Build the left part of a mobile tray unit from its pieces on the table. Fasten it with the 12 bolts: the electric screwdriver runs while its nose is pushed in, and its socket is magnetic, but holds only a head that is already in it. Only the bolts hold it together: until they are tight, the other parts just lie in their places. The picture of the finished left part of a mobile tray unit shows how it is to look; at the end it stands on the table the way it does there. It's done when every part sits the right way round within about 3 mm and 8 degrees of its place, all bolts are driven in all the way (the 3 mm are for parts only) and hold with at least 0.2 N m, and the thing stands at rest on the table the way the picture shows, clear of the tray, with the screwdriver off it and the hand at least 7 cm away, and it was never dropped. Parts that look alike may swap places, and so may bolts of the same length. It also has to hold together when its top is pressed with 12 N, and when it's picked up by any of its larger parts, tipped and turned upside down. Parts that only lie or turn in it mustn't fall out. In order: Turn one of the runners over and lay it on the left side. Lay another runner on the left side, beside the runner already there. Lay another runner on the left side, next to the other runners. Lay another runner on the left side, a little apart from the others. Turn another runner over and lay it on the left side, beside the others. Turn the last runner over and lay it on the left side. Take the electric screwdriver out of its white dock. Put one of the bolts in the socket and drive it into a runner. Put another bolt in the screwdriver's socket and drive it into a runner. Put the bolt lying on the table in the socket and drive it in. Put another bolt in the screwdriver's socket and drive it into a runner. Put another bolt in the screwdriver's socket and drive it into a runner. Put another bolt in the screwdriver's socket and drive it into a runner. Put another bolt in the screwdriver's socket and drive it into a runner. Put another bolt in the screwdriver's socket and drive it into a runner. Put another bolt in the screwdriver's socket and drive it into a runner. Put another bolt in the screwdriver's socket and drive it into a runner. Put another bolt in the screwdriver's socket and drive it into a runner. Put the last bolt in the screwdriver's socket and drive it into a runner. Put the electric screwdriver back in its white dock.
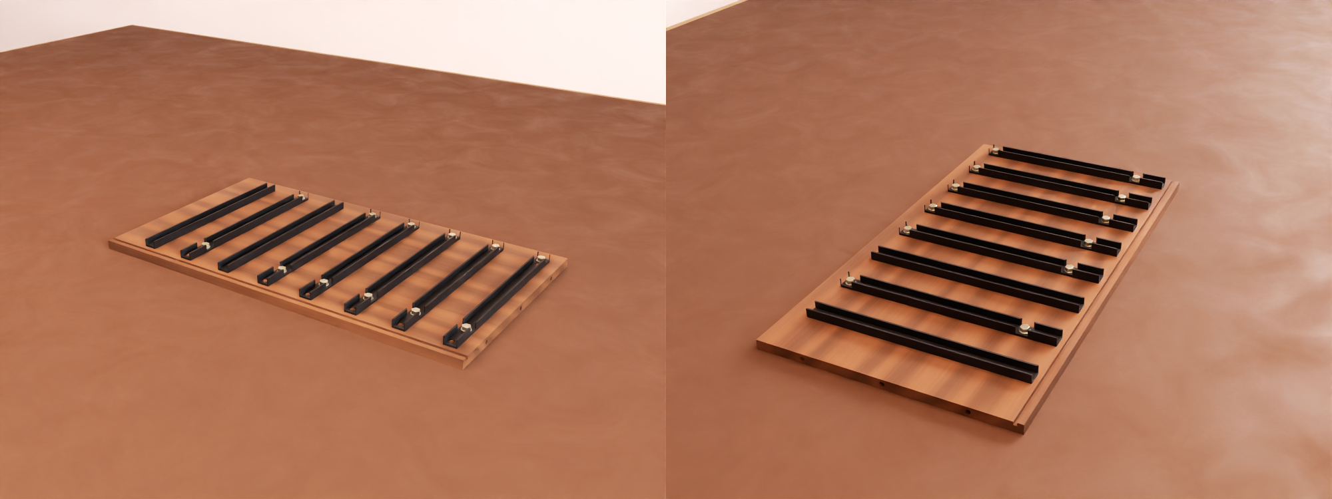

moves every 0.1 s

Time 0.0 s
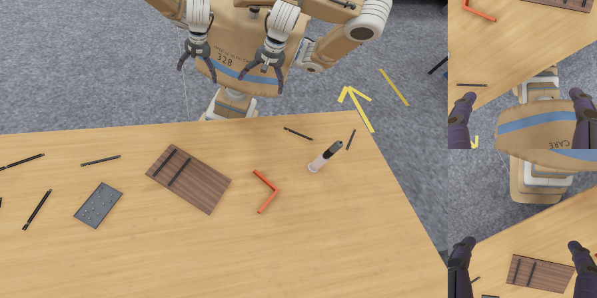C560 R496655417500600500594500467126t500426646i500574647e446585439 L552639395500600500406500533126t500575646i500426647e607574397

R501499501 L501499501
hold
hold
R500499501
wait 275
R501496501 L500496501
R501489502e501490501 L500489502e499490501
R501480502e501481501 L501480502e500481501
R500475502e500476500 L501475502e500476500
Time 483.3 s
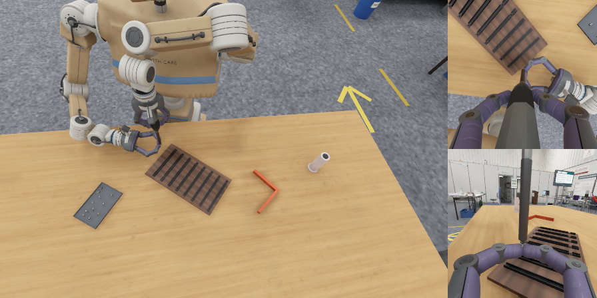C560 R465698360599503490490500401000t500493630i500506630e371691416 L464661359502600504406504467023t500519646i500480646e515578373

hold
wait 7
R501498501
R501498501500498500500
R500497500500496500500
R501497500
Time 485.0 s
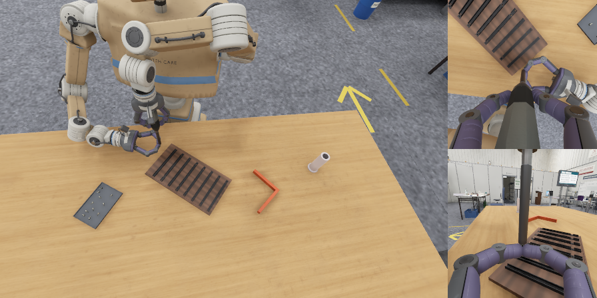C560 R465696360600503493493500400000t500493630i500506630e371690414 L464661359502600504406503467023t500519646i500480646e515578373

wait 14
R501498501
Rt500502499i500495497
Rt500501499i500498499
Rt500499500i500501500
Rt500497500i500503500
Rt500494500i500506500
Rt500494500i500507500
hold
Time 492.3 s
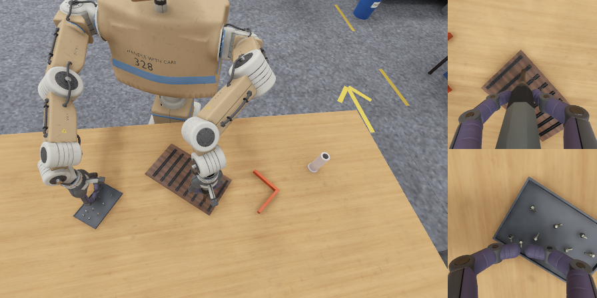C560 R410716315512599507506506400005t500489630i500511631e401632367 L510679310502600504406503467023t500519646i500480646e532595358

hold
L498499504
L496500505
L497501504
L498501503
L499500502
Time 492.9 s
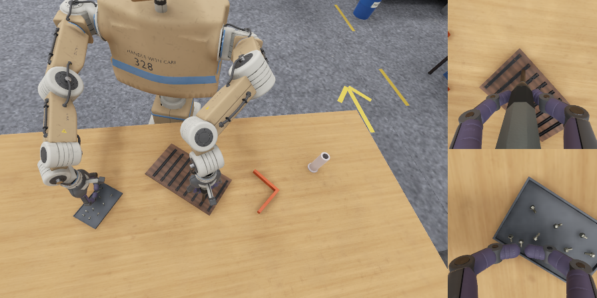C560 R410716315512599507506506400005t500489630i500511631e401632367 L509681311502600504406503467023t500519646i500480646e532596358

L500500502
hold
L500499502
L500499502
L500500502
hold
L500500502
hold
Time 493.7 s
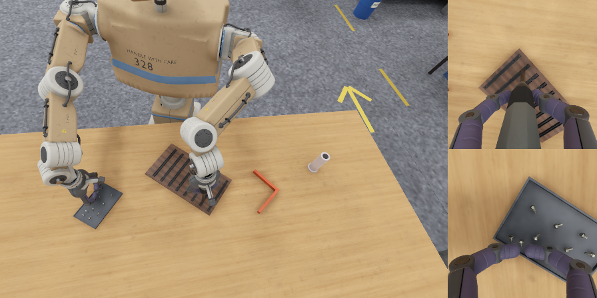C560 R410716316512599507506506400005t500489630i500511631e401632367 L509681311502600504406503467023t500519646i500480646e532596358

hold
hold
L500498503
hold
hold
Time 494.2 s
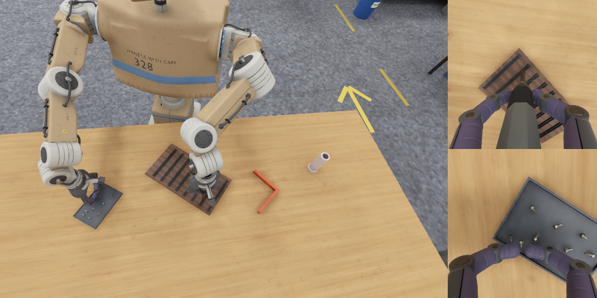C560 R410716315512599507506506400005t500489630i500511631e401632367 L509682311502600504406503467023t500519646i500480646e533597358

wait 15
L500497502
L500495502
L500494502
L499495501
hold
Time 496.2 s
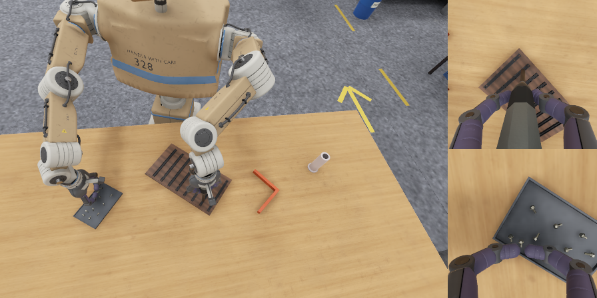C560 R410716315512599507506506400005t500489630i500511631e401632367 L509681311502600504406503467023t500519646i500480646e532596358

L500499501
L500500502
hold
L501499502
L501500502
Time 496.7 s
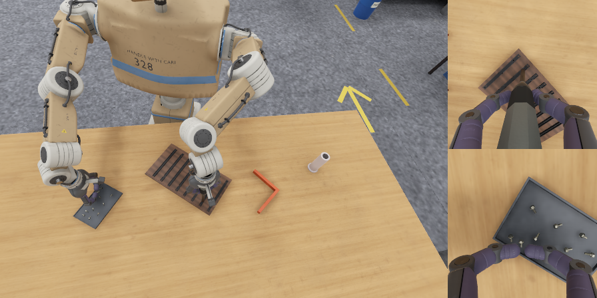C560 R410716315512599507506506400005t500489630i500511631e401632367 L508681310502600504406503467023t500519646i500480646e532596358

L501501502
hold
Li500534483
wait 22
L500498502
L500496502
L500497503
hold
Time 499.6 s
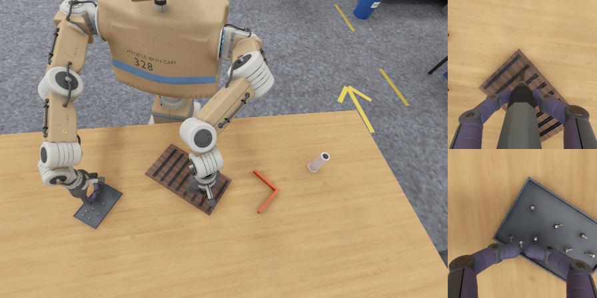C560 R410716315512599507506506400005t500489630i500511631e401632367 L508681310502600504406503467023t500519646i500480646e532596358

L500498504
hold
L500499502
hold
L500500502
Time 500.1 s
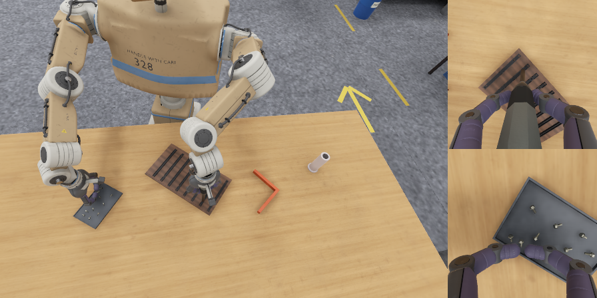C560 R410716315512599507506506400005t500489630i500511631e401632367 L508681311502600504406503467023t500519646i500480646e532596358

hold
hold
hold
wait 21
L500499502
L500501502
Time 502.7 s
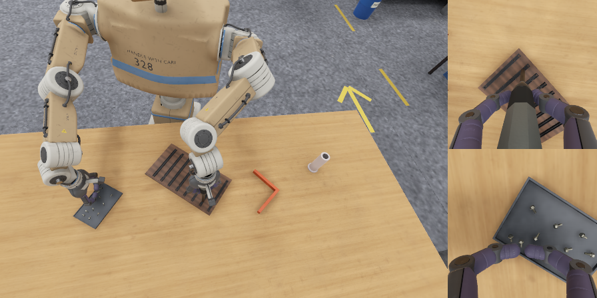C560 R410716315512599507506506400005t500489630i500511631e401632367 L508682311502600504406503467023t500519646i500480646e532597358

L501503503
L501505503
L501507502
L501508502
L501509502
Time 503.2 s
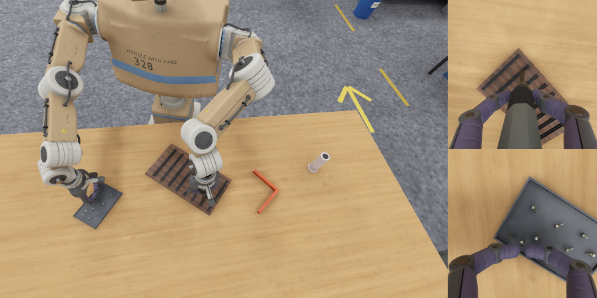C560 R410716316512599507506506400005t500489630i500511631e401632367 L508684311502600503406503467023t500519645i500480646e533598357

L501510502
L502512502t500477490
L502513502501500500500
L502513502t500478490
L502514502i500534484
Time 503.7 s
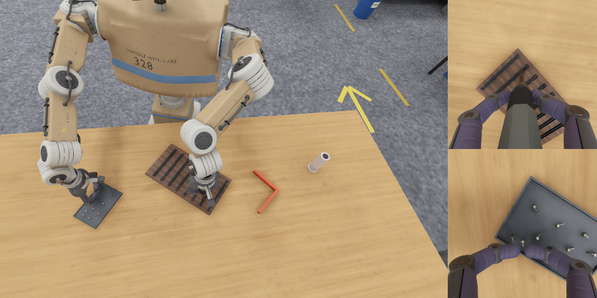C560 R410716316512599507506506400005t500489630i500511631e401632367 L508684311502600503406503467023t500518645i500479645e532598357

L502514503
L502515503
hold
hold
hold
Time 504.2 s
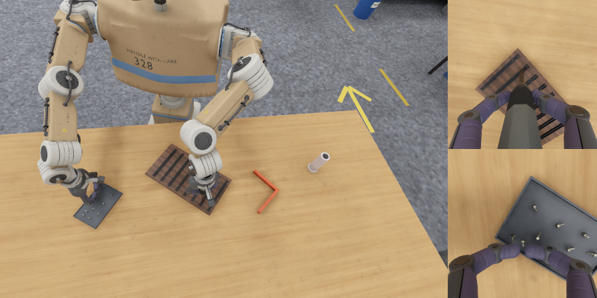C560 R410716316512599507506506400005t500489630i500511631e401632367 L508684311502600503406503467023t500518645i500479645e532599357

L503515503
hold
L502515503
L502515503
L502515503
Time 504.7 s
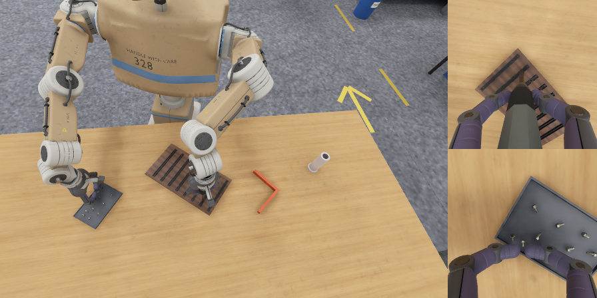C560 R410716316512599507506506400005t500489630i500511631e401632367 L508684311502600503406503467023t500518645i500479645e532599357

hold
L502515503
L502516503
hold
hold
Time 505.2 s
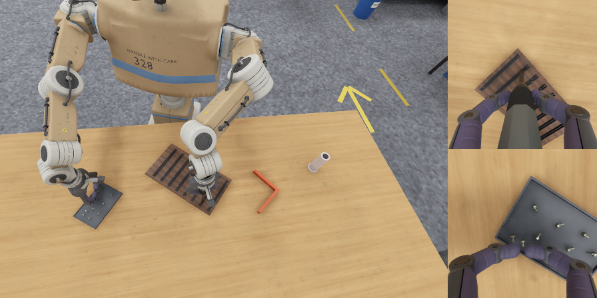C560 R410716316512599507506506400005t500489630i500511631e401632367 L508685311502600503406503467023t500518645i500479645e532599357

hold
hold
hold
hold
hold
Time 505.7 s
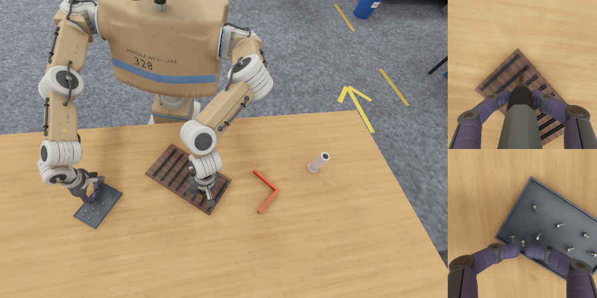C560 R410716316512599507506506400005t500489630i500511631e401632367 L508685311502600503406503467023t500519645i500479645e532599357

hold
Le502514496
hold
hold
hold
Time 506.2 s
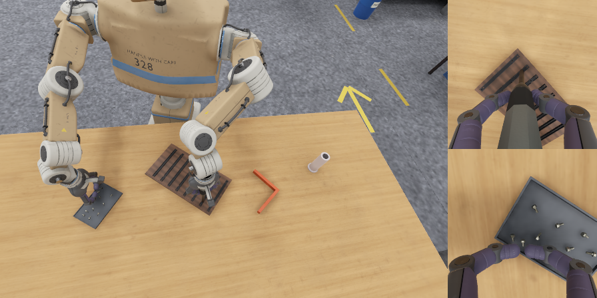C560 R410716316512599507506506400005t500489630i500511631e401633367 L508685311502600503406503467023t500518645i500479645e533600357

hold
hold
hold
hold
hold
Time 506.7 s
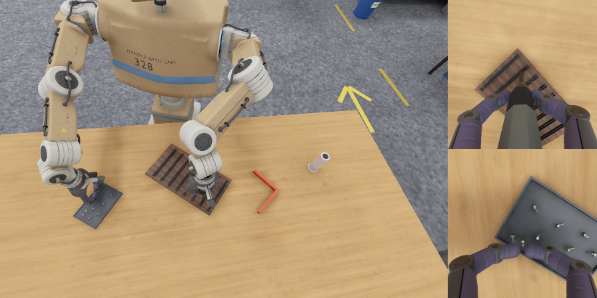C560 R410716316512599507506506400005t500489630i500511631e401633367 L508685311502600503406503467023t500518645i500479645e533600357

hold
hold
hold
hold
hold
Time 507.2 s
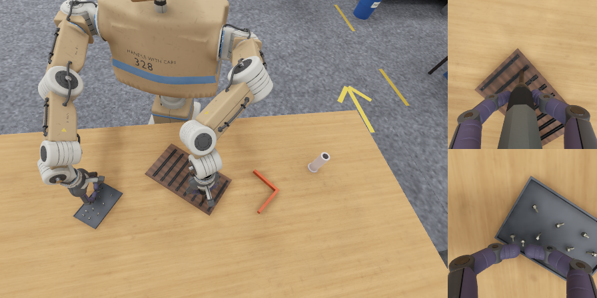C560 R410716316512599507506506400005t500489630i500511631e401633367 L508685311502600503406503467023t500518645i500479645e533600357

hold
hold
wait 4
L502513502
L502510502
L502506503
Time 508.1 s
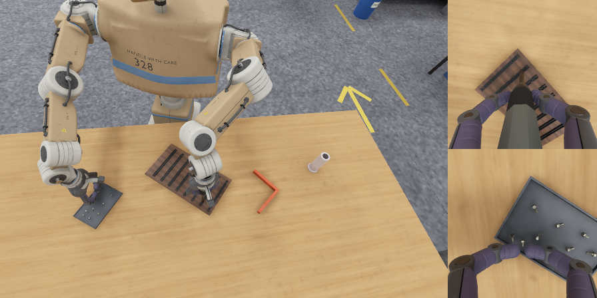C560 R410716316512599507506506400005t500489630i500511631e401633367 L508685311502600504406503467023t500519645i500479645e532600357

L502501503500500501500
L504499504499500503500
L510499506497500507500
L514500507496500511500
L516501507495500513500
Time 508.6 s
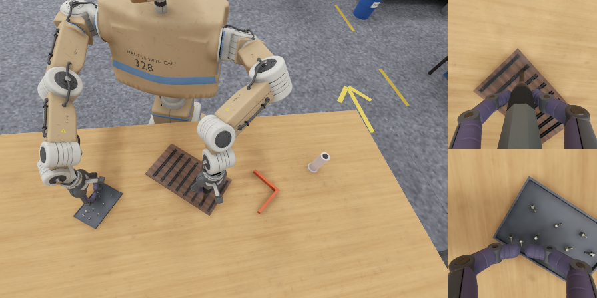C560 R410716316512599507506506400005t500489630i500511631e401632367 L512684312491600499406491467023t500519645i500479646e545598358

L516503507495500513500
L515504507495501513500
L515505506496501513500
L515505506496500513500
L514504506495500512500
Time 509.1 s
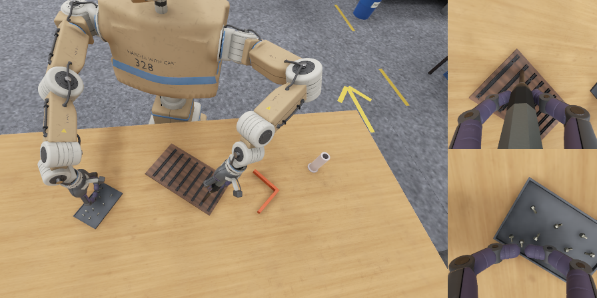C560 R410716316512599507506506400005t500489630i500511631e401632367 L519685315469595490410468470023t500519645i500479645e570603365

L513500506496500510500
L510493504497500508500
L506484502
L502477501
L500475501
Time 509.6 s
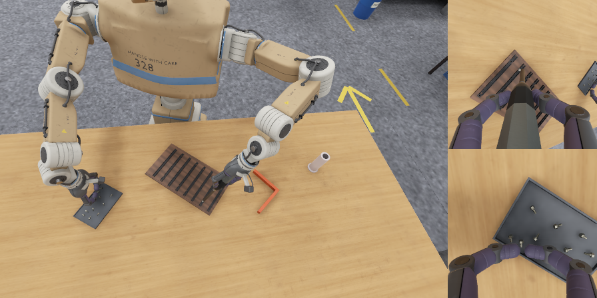C560 R410716315512599507506506400005t500489630i500511631e401632367 L523679316461591486414459471023t500519645i500479646e580604372

L499479501
L499487502
L499495502
hold
hold
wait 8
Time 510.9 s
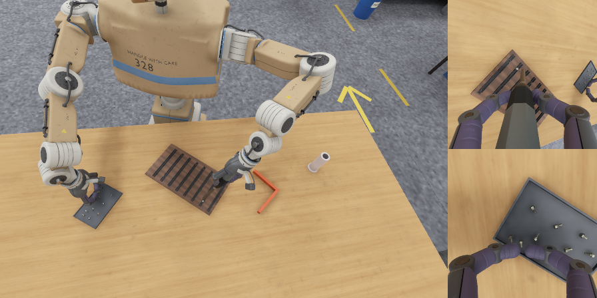C560 R410716315512599507506506400005t500489630i500511631e401632367 L523676316461591486414459471023t500519645i500479646e580602372

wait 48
Li500535483
hold
hold
hold
hold
hold
R499499504
R499500505499496500500
R500502505500494500500
R500502504500496500500
R500502504
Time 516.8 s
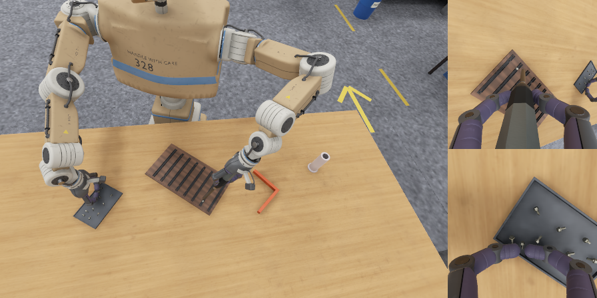C560 R410717316511599508512506401005t500489630i500511631e401633367 L523676316461591486414459471023t500519645i500479646e580602372

R499501504
R499501504
R499501504
R499501503
hold
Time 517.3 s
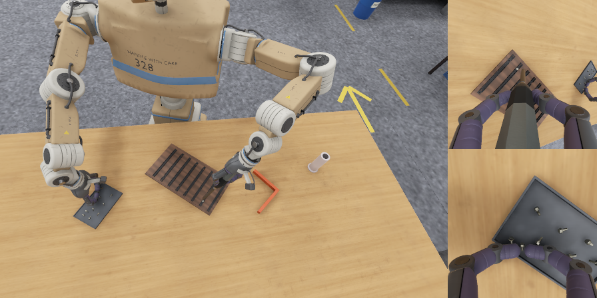C560 R410718316511599507512506401005t500489629i500510631e401634367 L523675316461591486414459471023t500519645i500479646e580602372

R499500504t500499501
hold
Ri500501500
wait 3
Rt500498502
Ri500501501
hold
hold
Li500535482
hold
hold
Rt500497502
Rt500503501i500495500
Rt500504501
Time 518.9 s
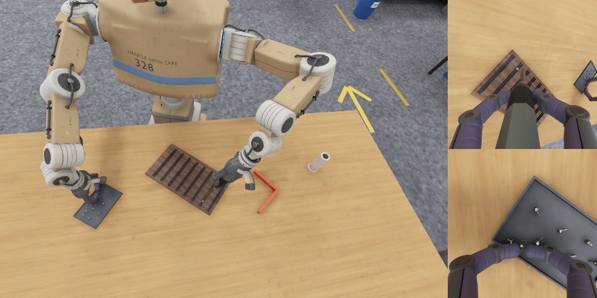C560 R410718316511599507512506401004t500489630i500510631e401634367 L523676316461591486414459471023t500519645i500479646e580602372

Rt500504500i500495500
Ri500498500
Rt500501499i500497499
Rt500503498i500494497
hold
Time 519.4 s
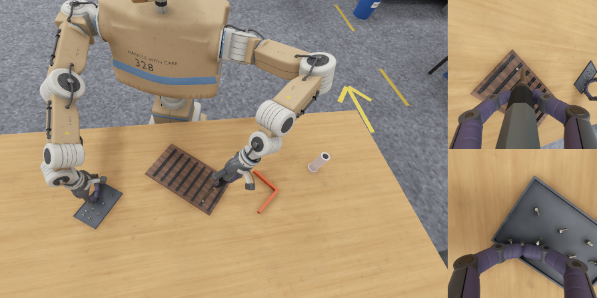C560 R410719316511599507512506401000t500493630i500506630e401634367 L523676316461591486414459471023t500519645i500479646e580602372

Lt500478491
R499499504
R499496504
R500492504
R500489504
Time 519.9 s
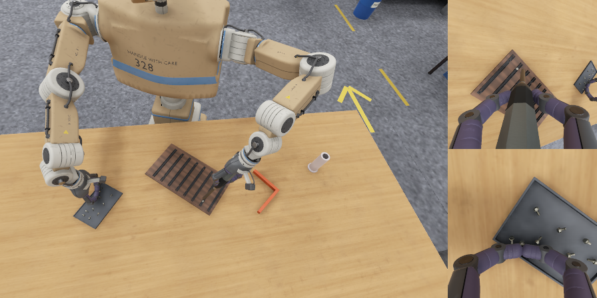C560 R410717316511599507512506401000t500493630i500506631e401633367 L523676316461591486414459471023t500519645i500479646e580602372

R499489504
hold
hold
hold
hold
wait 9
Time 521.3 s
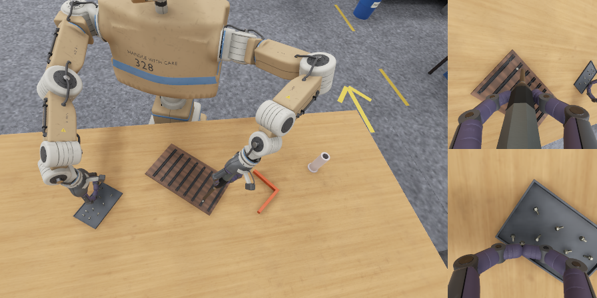C560 R410715316511599507512506401000t500493630i500506631e401631367 L523676316461591486414459471023t500519646i500480646e580602372

hold
hold
Lt500478490
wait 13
L494495505500501499500
L486491512500504497500
R500491504499500499500 L476485520500507494500
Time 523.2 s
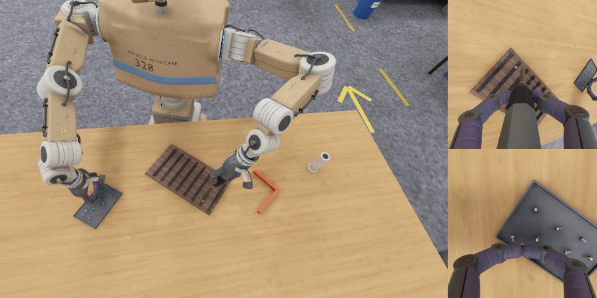C560 R410715316511599507512506401000t500493630i500506631e401631367 L520674318462592487412460473023t500519645i500480646e579601372

R501481505499501498500e487484499 L469481526500509492500
R505479511499503494500 L468481527500509492500
R512483516497505488500e440487507 L472484525500508493500
R516486517494506484500 L476487521500507494500e475484496
R520486518493507480500e434514520 L475487521501507494500
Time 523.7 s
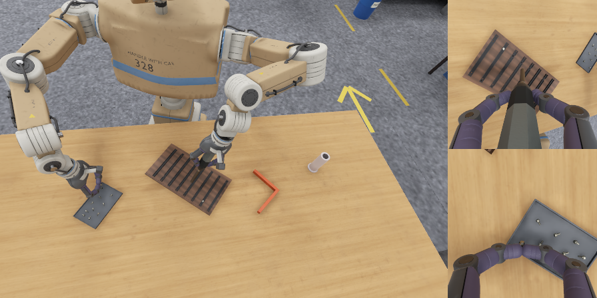C560 R415708320526597502506500400000t500493630i500506631e378625369 L505667329473596492405472486023t500519645i500480646e567591369

R527486522492510474500i500494496 L469486525501508493500
R533488528490513468500 L463488531501510491500
R537489531490513464500t500503498 L459487534501511491500
R540491534491512462500 L458489535502511491500
R542494535492511461500 L457492535502511491500
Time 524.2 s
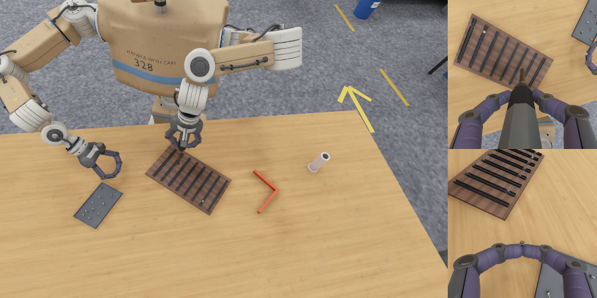C560 R433701333570569479483488402000t500493630i500506631e347645388 L486661343487599498401487503023t500519646i500480646e546582367

R542497534492511460500e486554552 L458494533502511491500
R541499532493510461500 L461495532502511492500
R539501531493508463500 L465496530502510493500
R535501527494507472500 L474498523502508495500
R530500523496505480500 L482498516502505497500
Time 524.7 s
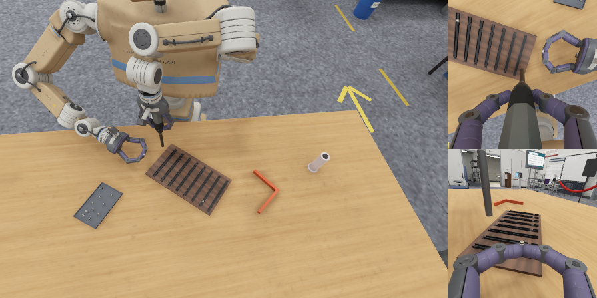C560 R452699349591515462462497407000t500493629i500506630e347671410 L466660358502600503402501521023t500519646i500480646e518578372

R528497520498503488500 L492498508501503499500
R524496517499502494500 L499498503500501500500
R521496515499501497500
R516498513
R510498508i500494496
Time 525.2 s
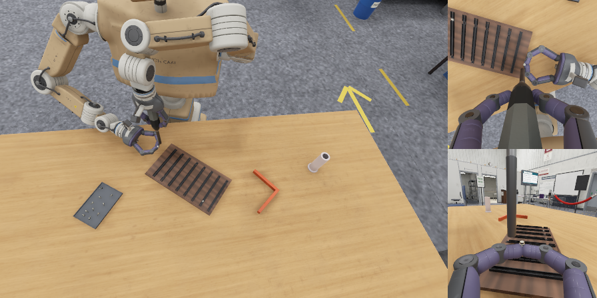C560 R463698357591503459459500409000t500493629i500506630e353680415 L464660360503600504403502523023t500519646i500480646e515578373

R504499504
hold
hold
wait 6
Rt500503499
hold
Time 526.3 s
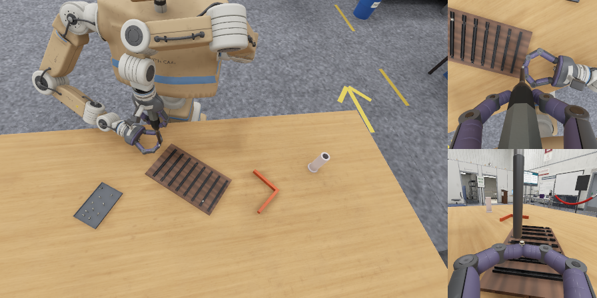C560 R464698358591503459459500409000t500493629i500506630e353680415 L464660360503600504403502523023t500519646i500480646e515578373

hold
Rt500502499
hold
hold
Ri500493495
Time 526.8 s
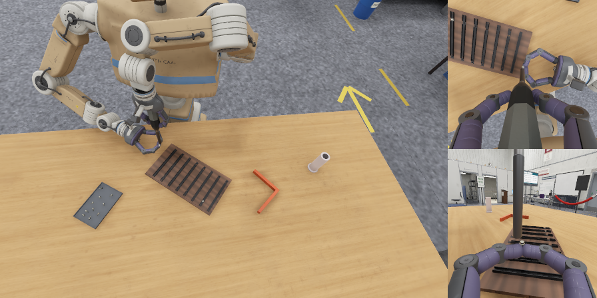C560 R464698358591503459459500409000t500493629i500506631e353680415 L464660360503600504403502523023t500519646i500480646e515578373

hold
hold
Rt500503499i500494496
Rt500504498i500495498
Ri500496498
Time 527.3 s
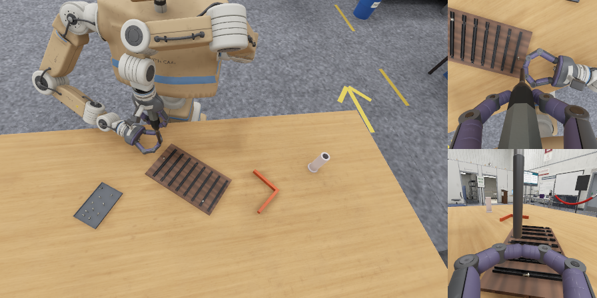C560 R464698358591503459459500409000t500494629i500504630e353680415 L464660360503600504403502523023t500519646i500480646e515578373

hold
Ri500495497
hold
hold
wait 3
R502498501500501500500
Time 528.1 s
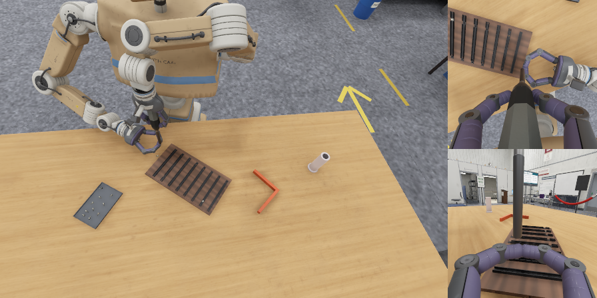C560 R464698358591503459459500409000t500494629i500504630e353680415 L464660360503600504403502523023t500519646i500480646e515578373

R504497504500506500500
R505496506500510500500
R504496505500508500500
hold
hold
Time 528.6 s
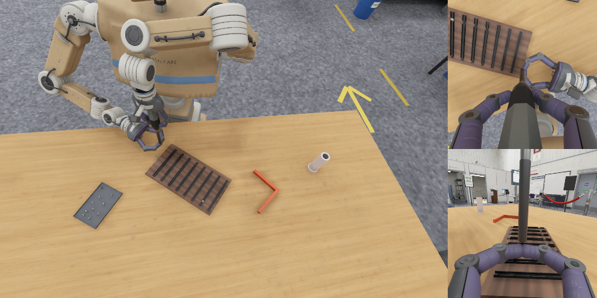C560 R465697359587503450450500413000t500494629i500504630e355683420 L464660360503600504403502523023t500519646i500480646e515578373

hold
hold
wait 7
R500498501
R500497501
hold
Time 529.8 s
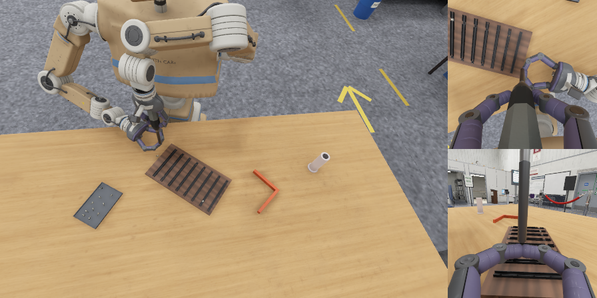C560 R465696359587503450450500413000t500494629i500504630e355683420 L464660360503600504403502523023t500519646i500480646e515578373

R501497501
R502497501
hold
R501498500
hold
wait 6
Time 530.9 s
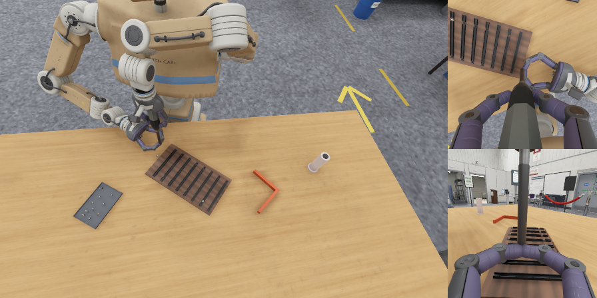C560 R465696359587503450450500413000t500494629i500504630e355683419 L464660360503600504403502523023t500519646i500480646e515578373

R501498501500496500500
R500498502500492500500
R500498501500496500500
R500499501500504500500
R502499501500510500500e506509509
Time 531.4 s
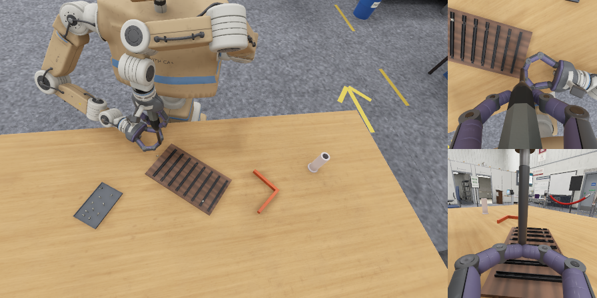C560 R464696359588503453453501412000t500494629i500504630e354682418 L464660360503600504403502523023t500519646i500480646e515578373

R502499502500512500500
R502499502500506500500
R500499502500496500500
R500498501500493500500
hold
